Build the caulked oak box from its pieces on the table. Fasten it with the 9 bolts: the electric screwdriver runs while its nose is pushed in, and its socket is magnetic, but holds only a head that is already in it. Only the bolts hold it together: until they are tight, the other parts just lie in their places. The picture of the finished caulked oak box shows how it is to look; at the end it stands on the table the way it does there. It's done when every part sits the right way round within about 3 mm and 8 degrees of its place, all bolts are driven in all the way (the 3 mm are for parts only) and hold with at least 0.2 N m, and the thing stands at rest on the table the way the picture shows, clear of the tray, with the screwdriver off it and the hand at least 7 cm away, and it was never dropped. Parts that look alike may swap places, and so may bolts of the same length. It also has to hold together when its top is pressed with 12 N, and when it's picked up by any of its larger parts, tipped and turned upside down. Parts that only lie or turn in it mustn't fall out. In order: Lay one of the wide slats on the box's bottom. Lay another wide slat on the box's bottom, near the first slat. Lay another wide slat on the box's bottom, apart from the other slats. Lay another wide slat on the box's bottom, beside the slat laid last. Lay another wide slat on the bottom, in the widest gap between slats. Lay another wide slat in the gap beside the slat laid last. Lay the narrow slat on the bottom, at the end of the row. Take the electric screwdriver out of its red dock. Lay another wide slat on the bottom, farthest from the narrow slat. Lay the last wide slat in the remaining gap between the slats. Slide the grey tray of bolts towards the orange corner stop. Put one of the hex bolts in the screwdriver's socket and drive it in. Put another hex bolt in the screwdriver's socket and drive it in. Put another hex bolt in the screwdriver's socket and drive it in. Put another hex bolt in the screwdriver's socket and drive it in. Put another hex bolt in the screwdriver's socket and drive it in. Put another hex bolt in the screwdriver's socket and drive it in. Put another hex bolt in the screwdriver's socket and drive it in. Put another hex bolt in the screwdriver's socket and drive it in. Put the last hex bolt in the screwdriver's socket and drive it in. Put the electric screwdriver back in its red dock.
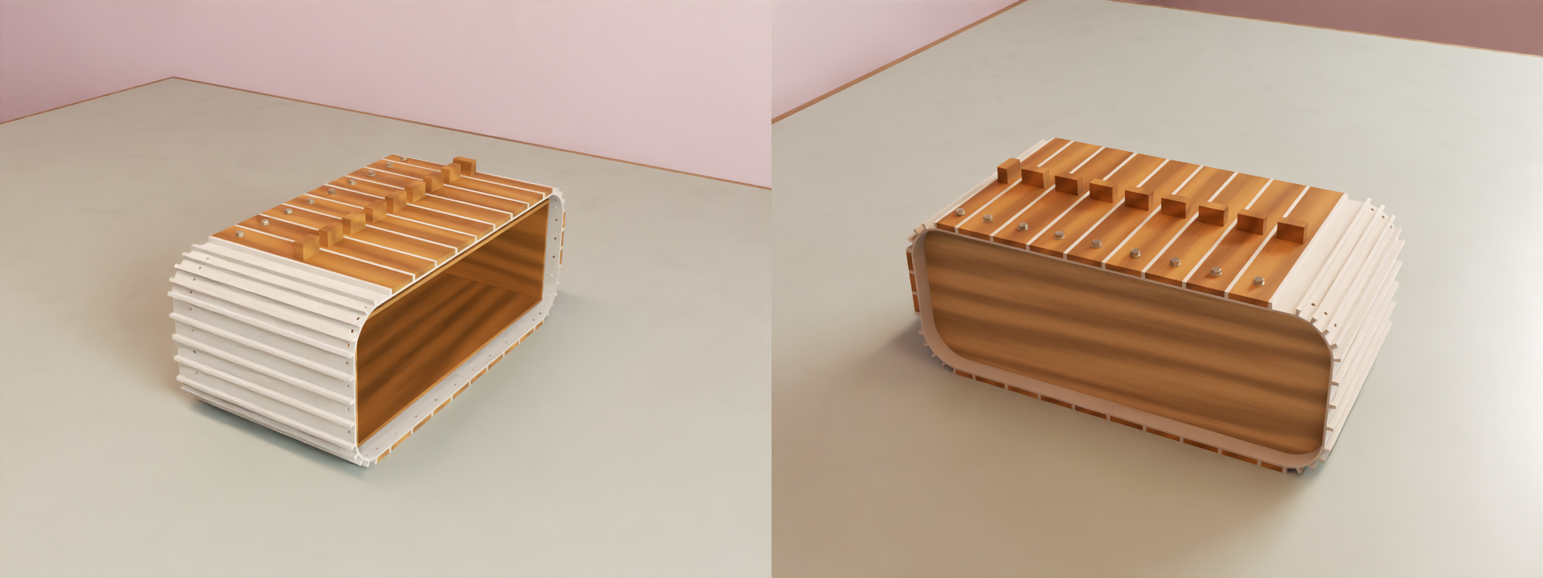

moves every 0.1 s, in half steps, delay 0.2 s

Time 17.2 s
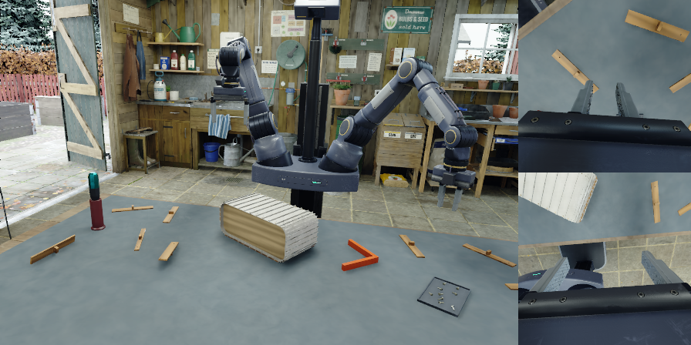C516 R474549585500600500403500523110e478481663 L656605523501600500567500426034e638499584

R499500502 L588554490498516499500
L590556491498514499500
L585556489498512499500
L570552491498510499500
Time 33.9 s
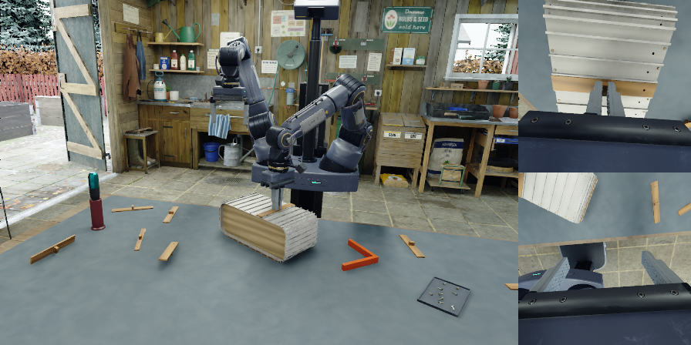C516 R474549585500600500403500523110e478481663 L517610527500600499430499429007e576516566

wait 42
L503498504500500500517
hold
hold
hold
hold
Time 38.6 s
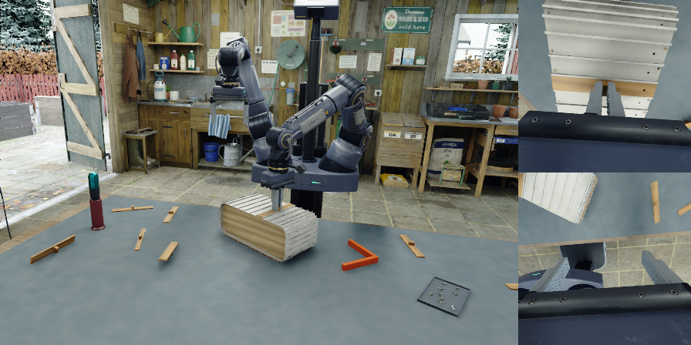C516 R473549585500600500403500523110e478481663 L517610527500600499430499429007e576516566

L502498501
L502496501
L502490501
L502478501
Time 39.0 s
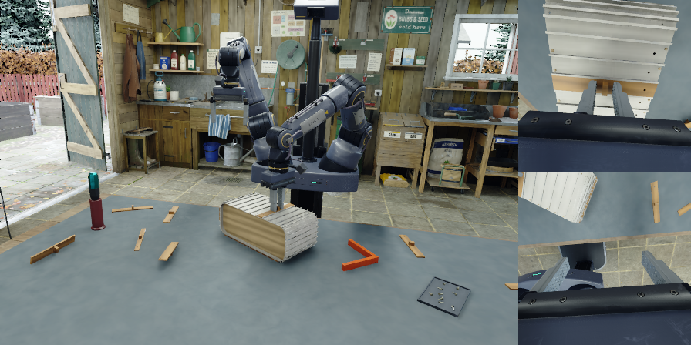C516 R473549585500600500403500523110e478481663 L518610527500600499430499429024e576516566

L502468501
L514454502500498500500
L533440504500496500500
L560446504500492500500
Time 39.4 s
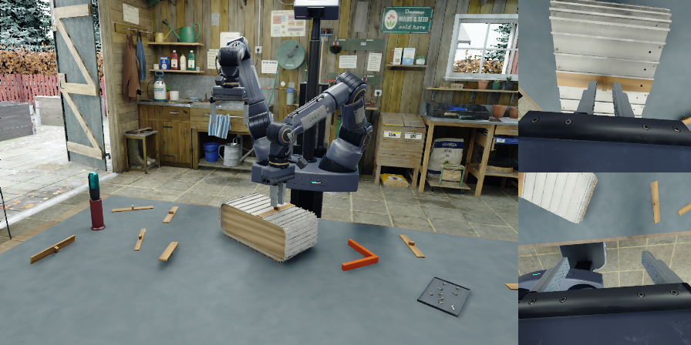C516 R473549585500600500403500523110e478481663 L518605527500600499430499429024e577514567

L590470502500486500500
L607494501500482500510
L613508504500482500500e567466518
L613518504500482500500
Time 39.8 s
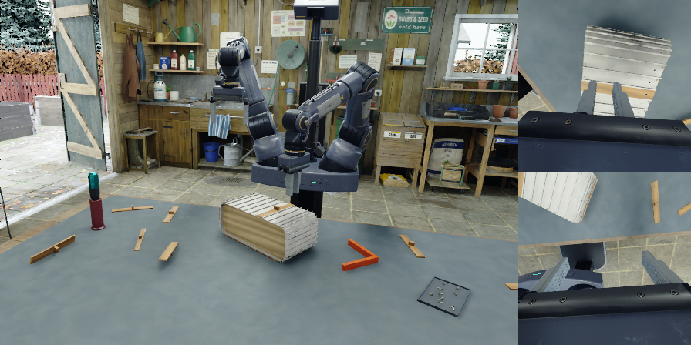C516 R473549585500600500403500523110e478481663 L535596528500600499437499422024e592503571

L612522501500478500500
L611526503500476500500
L608530506501478498500
L608532506501478498500
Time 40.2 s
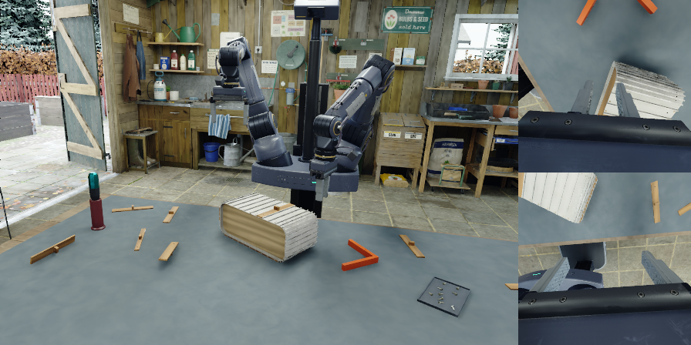C516 R474549585500600500403500523110e478481663 L556600528500600499448499414034e602499574

L608534506500476500500
L606532505500476500500
L608534504500476500500
L604532504500476500500
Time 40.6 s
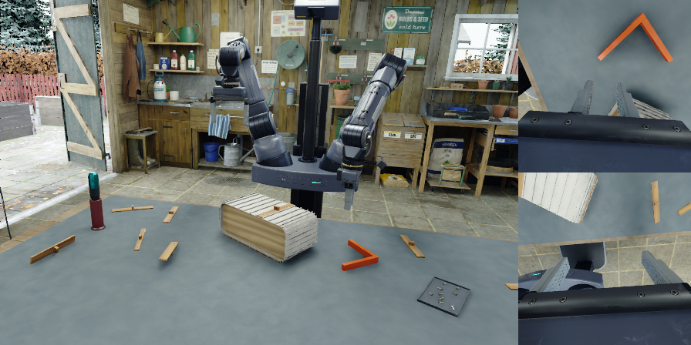C516 R474549585500600500403500523110e478481663 L579608529500600499464499407034e613497576

L603534506501476498500
L599534506501478498500
L600538509500480500500
L601540510500482500500
